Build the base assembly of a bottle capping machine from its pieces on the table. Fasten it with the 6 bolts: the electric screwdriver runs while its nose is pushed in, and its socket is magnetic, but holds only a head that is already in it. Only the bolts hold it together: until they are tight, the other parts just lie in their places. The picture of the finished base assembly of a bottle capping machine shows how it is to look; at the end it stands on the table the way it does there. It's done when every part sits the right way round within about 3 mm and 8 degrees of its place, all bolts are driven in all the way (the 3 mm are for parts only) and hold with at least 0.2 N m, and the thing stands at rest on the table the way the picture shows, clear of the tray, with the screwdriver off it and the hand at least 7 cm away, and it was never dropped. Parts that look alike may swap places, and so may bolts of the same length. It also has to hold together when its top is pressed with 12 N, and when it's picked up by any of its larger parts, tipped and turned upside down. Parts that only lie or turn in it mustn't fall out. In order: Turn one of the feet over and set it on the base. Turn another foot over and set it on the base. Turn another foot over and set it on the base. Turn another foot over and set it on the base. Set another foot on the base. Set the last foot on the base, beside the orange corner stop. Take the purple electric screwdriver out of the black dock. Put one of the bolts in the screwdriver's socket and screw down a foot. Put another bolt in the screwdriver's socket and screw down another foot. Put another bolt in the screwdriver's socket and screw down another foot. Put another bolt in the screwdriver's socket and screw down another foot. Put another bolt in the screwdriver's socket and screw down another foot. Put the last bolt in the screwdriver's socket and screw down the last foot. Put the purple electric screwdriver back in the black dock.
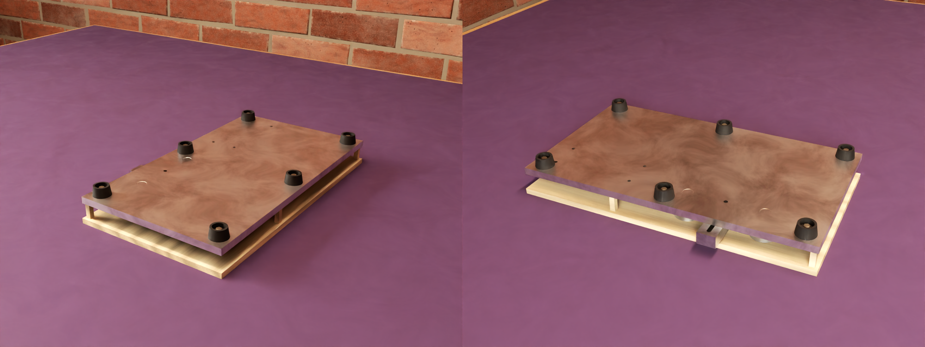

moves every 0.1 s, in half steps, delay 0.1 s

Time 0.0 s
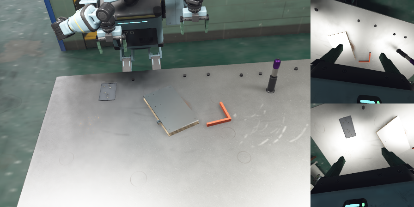C545 R432732576500600500600500502110e368711602 L534729604500600500600500503110e575685668

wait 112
R500502500 L500502500
Le503492499
R500502500 L500502500e503484499
Re493486501 Le504478500
Re492486503 Le505476498
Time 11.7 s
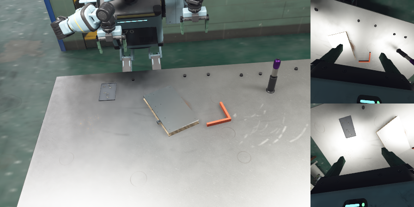C545 R432732576500600500600500502110e367710602 L534729604500600500600500503110e576683668

Re492482503 Le503472499
Re494482503 Le503472499
R500500500 L500500500e503474499
R500498500 L500498500
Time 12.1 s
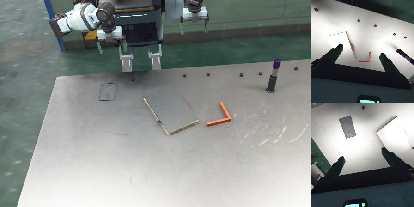C545 R432732576500600500600500502110e366706603 L534729604500600500600500503110e577677668

L500498500e502488501
hold
L500498500
hold
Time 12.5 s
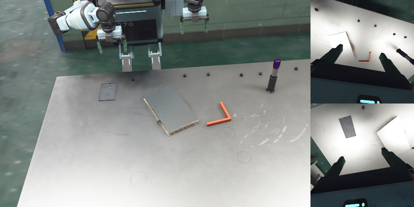C545 R432731576500600500600500502110e365704603 L534729604500600500600500503110e577674668

hold
hold
hold
hold
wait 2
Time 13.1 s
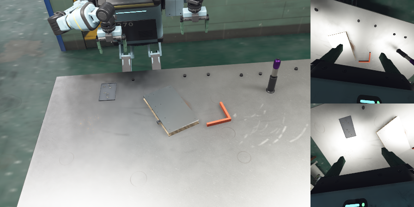C545 R432732576500600500600500502110e365704603 L534729604500600500600500503110e577674668

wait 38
L501502498
L504506493497500501500
L506510488493500501500
L510512485493498501500
L512516481490498502500
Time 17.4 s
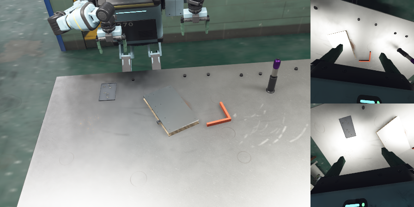C545 R432732576500600500600500502110e365704603 L535730603500600499600500503110e578675668

L513520475488500501500
L515522472486500502500
L517526468483500502500
L518530464481500502500
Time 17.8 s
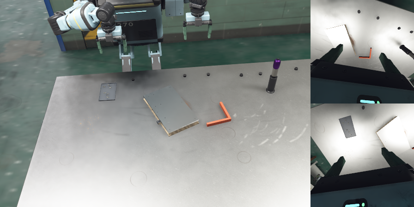C545 R432732576500600500600500502110e365704603 L538735597499599489600501503110e580678668

L519530463479500502500
L520532461476500503500
L519534458474502502500
L520534456474504502500
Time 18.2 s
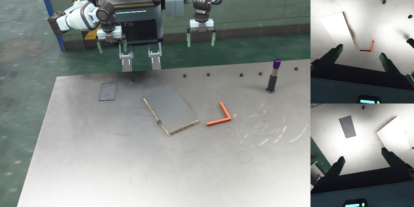C545 R432732576500600500600500502110e365704603 L542741589497596473600504503110e584685669

L518534457471506503500
L512536459470506505500
L509536460469508504500
L504532462467510503500
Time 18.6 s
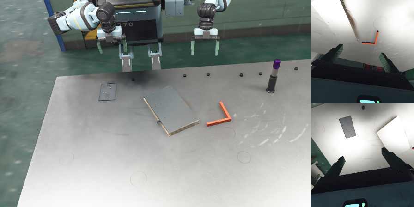C545 R432732576500600500600500502110e365704603 L546749579493589454600507498110e589695671

L497530467466512505500e517554515
L491530473465514507500
L482528477465518507500e515562519
L475524483465520507500e512560520
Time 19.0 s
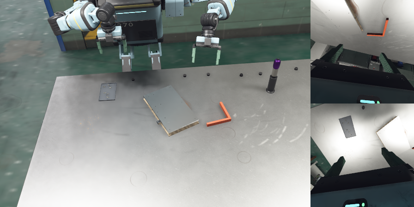C545 R432732576500600500600500502110e365704603 L545757572485574434599509487110e593707674

L467520490462522508500e511564522
L461512498461524507500
L457504505458526503500e505564525
L456492507455528499500
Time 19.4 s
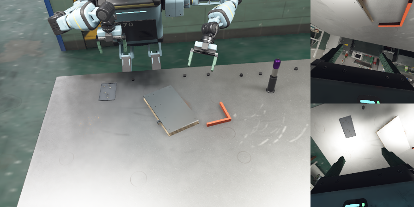C545 R432731576500600500600500502110e365704603 L539760569471555422595508470110e595721679

L457474505451532490500
L462462500445532481500
L462454499440532473500
L461452502438534468500
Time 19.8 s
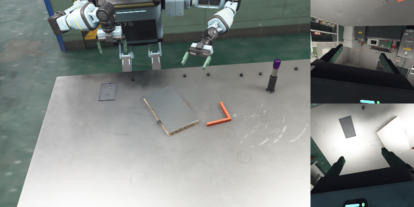C545 R432732576500600500600500502110e365704603 L530757570453527416585489449110e595732682

L454458510438534463500
L448468518439534462500e494534486
L444480525441536463500
L440492530441538461500
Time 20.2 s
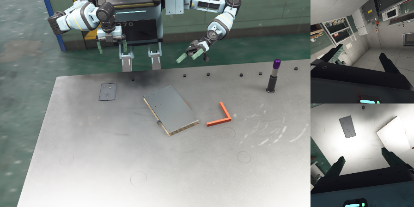C545 R432732576500600500600500502110e365704603 L519747572433500426558438447110e594739680

L437500535442538459500
L437514539443538457500
L440526541446540456500
L447536542448542457500e490514463
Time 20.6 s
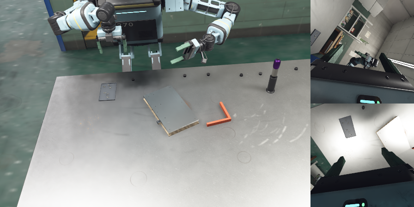C545 R432732576500600500600500502110e365704603 L505747580414497450520406472110e592746674

L452546541450542456500
L460554538453542456500e487506460
L468560535454544454500
L478564529456544455500e488498458
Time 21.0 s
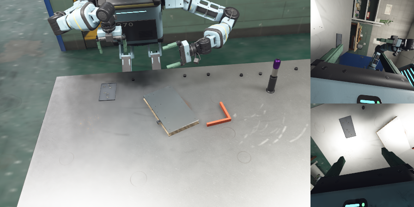C545 R432732576500600500600500502110e365704603 L494757589403514478484402510110e589748666

L490568524460542455500
L500566518462540456500e490490459
L510564512465540455500
L520560506467540454500e487486460
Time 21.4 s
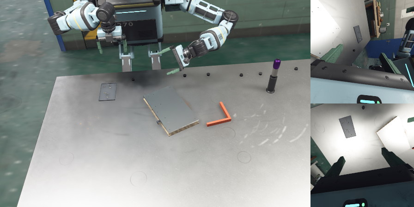C545 R432732576500600500600500502110e365704603 L491772595410544500462421549110e586748657

L528556499471536456500
L536550492473534457500e489480465
L540544487476532456500
L545536483479530458500e487478469
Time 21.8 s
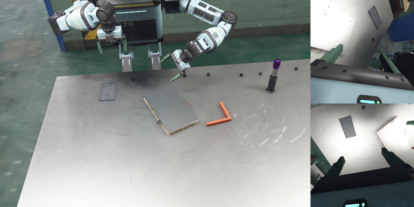C545 R432732576500600500600500502110e365704603 L497784595432572510458450576110e584745649

L546528481483528460500
L548522477482526461500e490478475
L548518477484522465500
L546508476488518467500e492480480
